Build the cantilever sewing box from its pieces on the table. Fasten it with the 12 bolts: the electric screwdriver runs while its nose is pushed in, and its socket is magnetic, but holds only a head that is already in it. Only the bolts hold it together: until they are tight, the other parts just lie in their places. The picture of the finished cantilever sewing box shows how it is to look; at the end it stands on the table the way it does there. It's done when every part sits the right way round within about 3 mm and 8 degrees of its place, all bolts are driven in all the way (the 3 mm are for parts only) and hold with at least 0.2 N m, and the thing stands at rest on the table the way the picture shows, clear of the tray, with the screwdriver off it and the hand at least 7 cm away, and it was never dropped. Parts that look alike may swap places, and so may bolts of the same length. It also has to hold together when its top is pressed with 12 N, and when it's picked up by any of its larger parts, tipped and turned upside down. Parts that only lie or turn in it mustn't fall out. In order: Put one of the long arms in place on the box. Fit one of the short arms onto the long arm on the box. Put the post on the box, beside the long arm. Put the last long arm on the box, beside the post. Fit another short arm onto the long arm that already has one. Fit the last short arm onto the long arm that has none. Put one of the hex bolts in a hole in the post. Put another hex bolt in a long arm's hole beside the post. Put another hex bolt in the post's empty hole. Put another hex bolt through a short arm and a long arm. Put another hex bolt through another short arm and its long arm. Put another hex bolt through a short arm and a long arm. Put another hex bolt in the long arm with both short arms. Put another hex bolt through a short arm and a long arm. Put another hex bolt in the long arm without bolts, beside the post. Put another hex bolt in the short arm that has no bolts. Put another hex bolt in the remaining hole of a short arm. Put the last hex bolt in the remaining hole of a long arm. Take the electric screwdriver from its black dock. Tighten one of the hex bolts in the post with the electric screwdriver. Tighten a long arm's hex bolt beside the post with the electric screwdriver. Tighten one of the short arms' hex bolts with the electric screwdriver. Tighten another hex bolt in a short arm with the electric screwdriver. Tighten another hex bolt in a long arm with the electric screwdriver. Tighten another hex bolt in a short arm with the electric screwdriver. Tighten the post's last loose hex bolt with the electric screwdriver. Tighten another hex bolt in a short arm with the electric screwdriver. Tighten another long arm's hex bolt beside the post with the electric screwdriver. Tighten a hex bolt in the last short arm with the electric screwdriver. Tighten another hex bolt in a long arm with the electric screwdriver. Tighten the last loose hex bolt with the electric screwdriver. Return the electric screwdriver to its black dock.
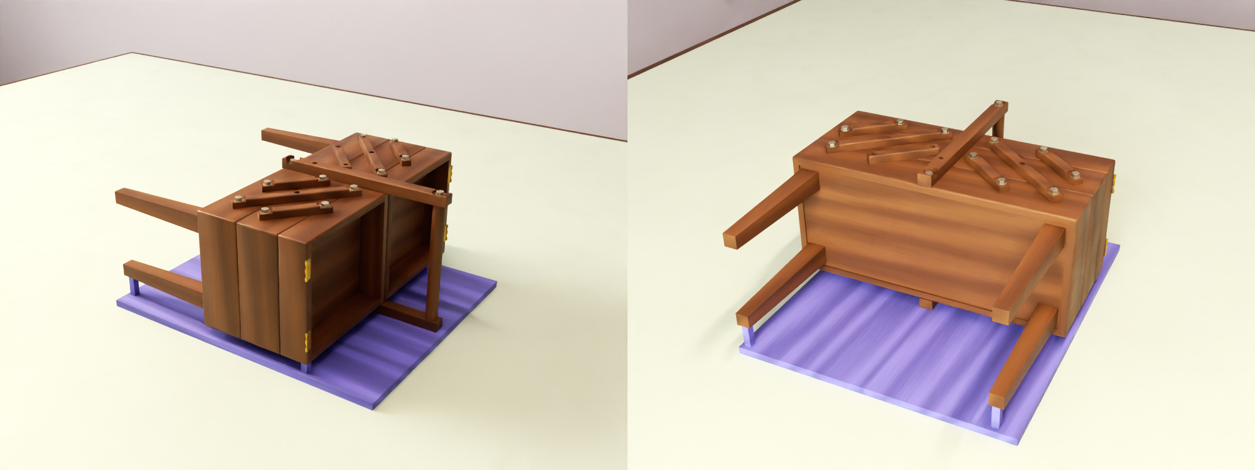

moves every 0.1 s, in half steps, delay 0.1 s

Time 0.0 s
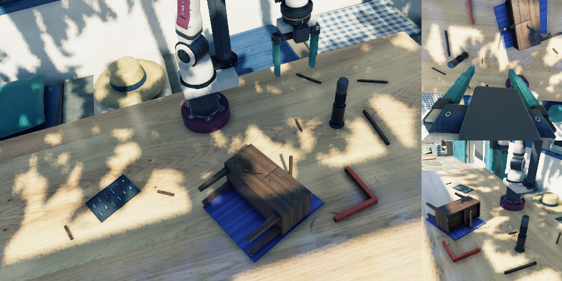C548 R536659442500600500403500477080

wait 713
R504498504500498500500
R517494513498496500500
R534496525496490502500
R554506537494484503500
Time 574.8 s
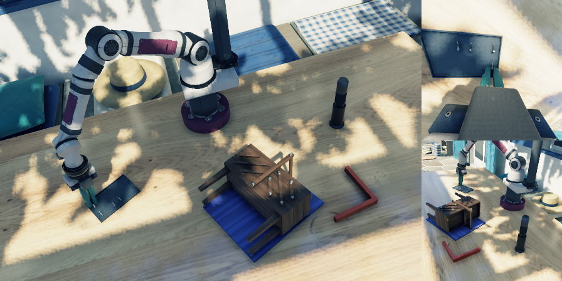C548 R379738406491599491426487434006

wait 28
R500490498
R502472498500498502500
R519460488503490506500
R548456476507478511500
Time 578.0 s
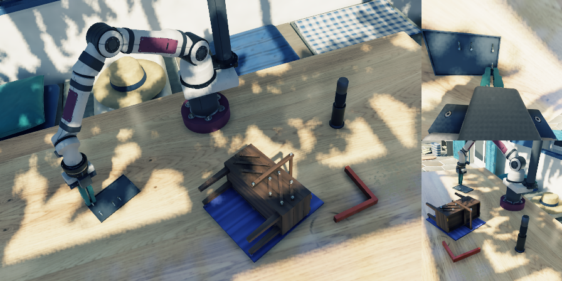C548 R379734406489599491427486433006

R571460466510470517500
R585466460508464521500
R591470460508462523500
R593472464506462524500
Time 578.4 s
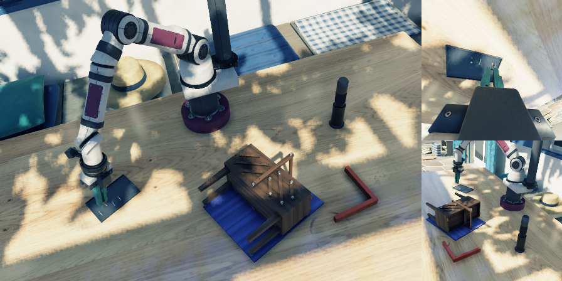C548 R397725397475596492451480415006

R595472467506462524500
R598474469504460524500
R596476473502460526500
R597476479500460526500
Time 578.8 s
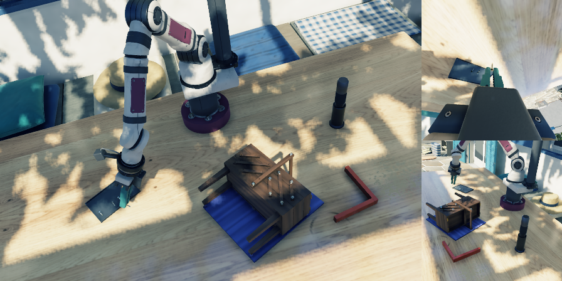C548 R414720392461591487477477405006

R599476483500460526500
R603476487498460526500
R604478491496460526500
R604480495496460526500
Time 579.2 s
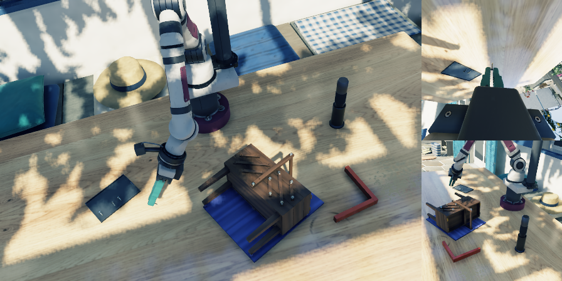C548 R438714388448580470515474405006

R604482499495460529500
R603482503493460529500
R603482507490458527500
R605480511488458527500
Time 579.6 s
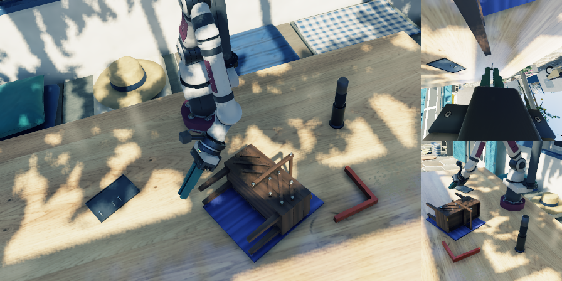C548 R457710388443567452544476413006

R604478517489458529500
R598478521487458529500
R597480526484458527500
R599482531482456528500
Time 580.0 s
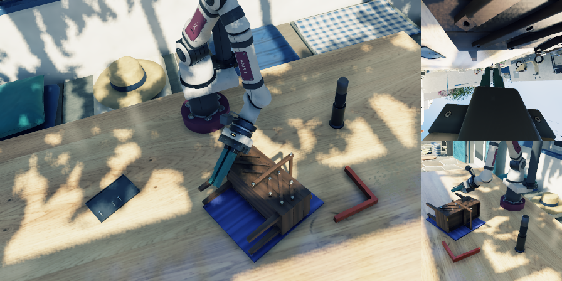C548 R481704393451547427575481437006

R600482535480456528500
R600484539480456528500
R596488542480458526500
R588494544478458524500
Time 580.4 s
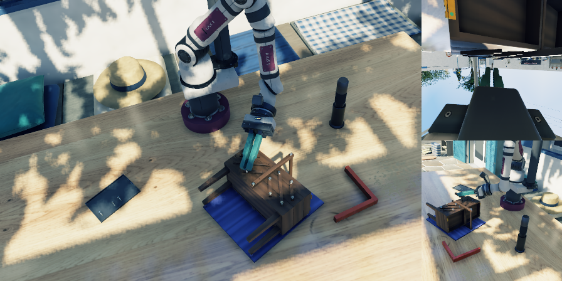C548 R500701400467530410592490463006

R567502536482466520500
R542512522487478513500
R521518510495488507500
R508518503
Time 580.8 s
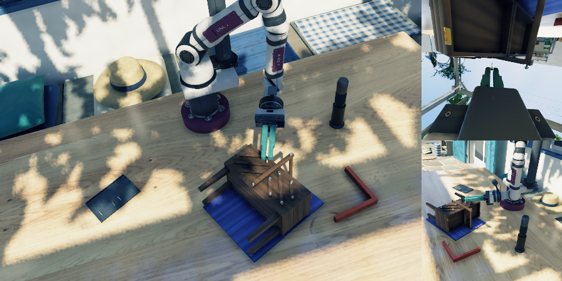C548 R512702407484516402599498484006

R500512500
R498506498500500500500
hold
R500500500
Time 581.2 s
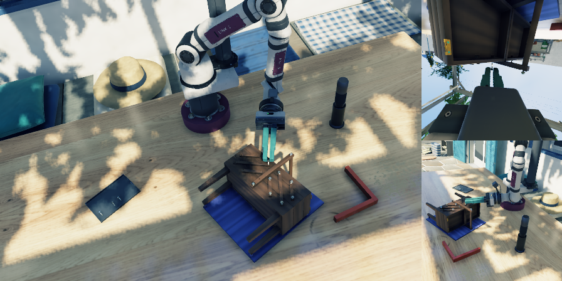C548 R513704406486515402599499485006

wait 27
R500502500
R498504500
R498504500
R498506500
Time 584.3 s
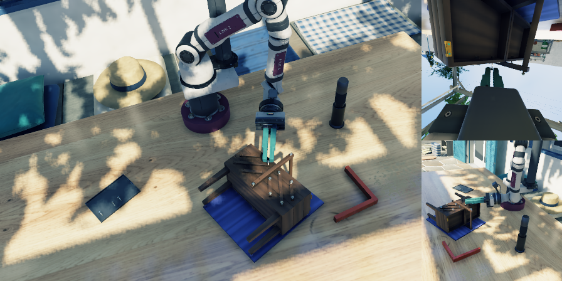C548 R512704407486515402599499485006

hold
hold
hold
hold
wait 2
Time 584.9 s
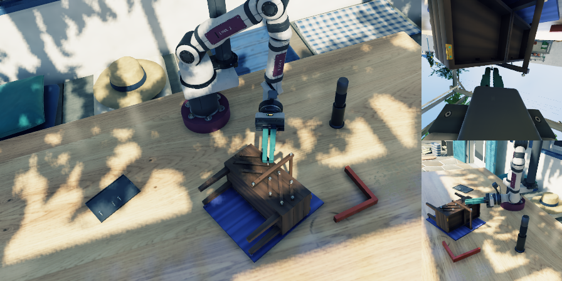C548 R512705407486516402599499485006

hold
hold
hold
hold
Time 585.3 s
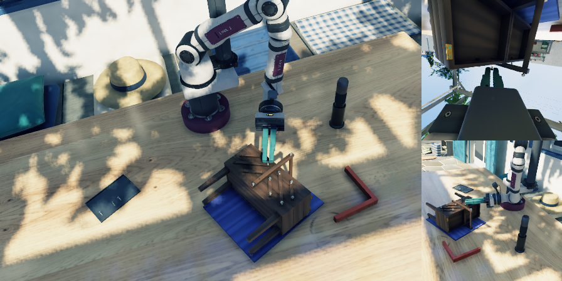C548 R512705407486516402599499485006

hold
hold
hold
hold
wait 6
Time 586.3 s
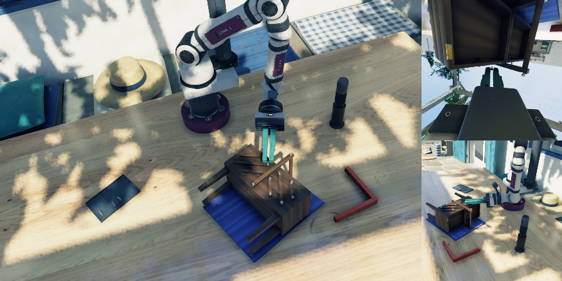C548 R512705407486516402599499485006

hold
hold
hold
hold
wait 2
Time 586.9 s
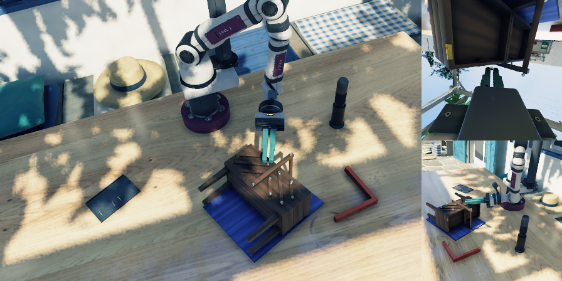C548 R512705407486516402599499485006

hold
hold
hold
hold
hold
